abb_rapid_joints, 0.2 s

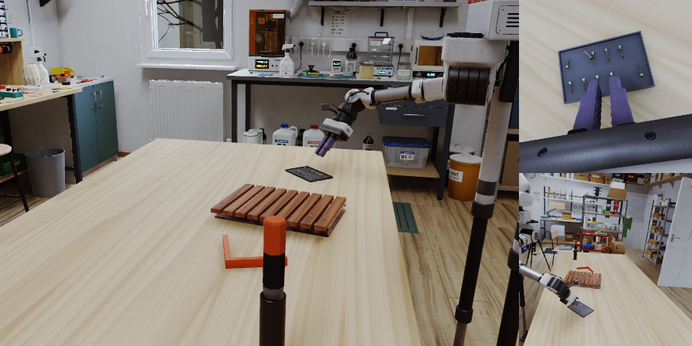R joints 106 84 -102 79 -54 65 -80, 582 -449 72, 50 41 -76, 64 -77 0, 12. Torso joints 654. Base. Camera 547 1205 494, 14 -95 -29, -99 -15 1
MoveAbsJ [106.4,83.6,-102.1,78.7,-53.6,64.5,-80.1], vmax, fine, tool0;
g_MoveTo 11.8;
Set_torso [654.3];
Set_base [0.0,0.0,0.0];

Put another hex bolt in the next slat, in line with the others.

MoveAbsJ [105.6,80.1,-100.3,74.2,-52.2,65.2,-85.0], vmax, fine, tool0;
Set_base [0.0,0.1,0.0];
